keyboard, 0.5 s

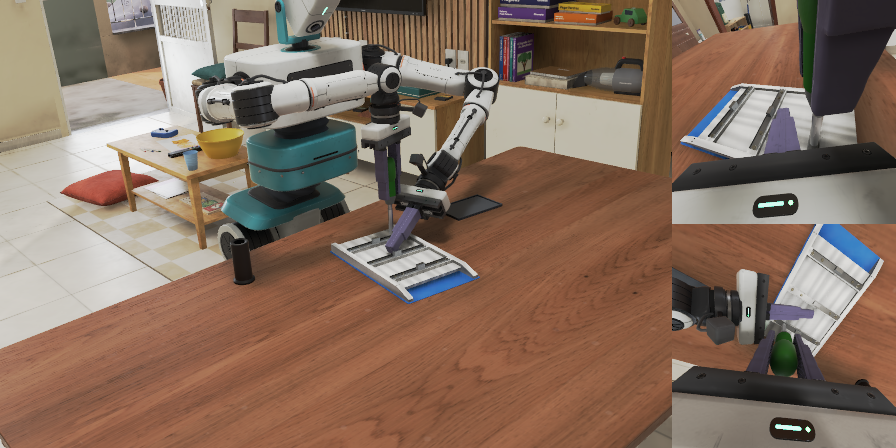R 80 586 1568, 1 100 0, -62 0 -79, 35. L 76 693 1501, -54 46 -70, -79 1 61, 0. Base. Camera 722, -3 39 92, 100 7 0

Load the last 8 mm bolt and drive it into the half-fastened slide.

R> a1 f4 s1 x35
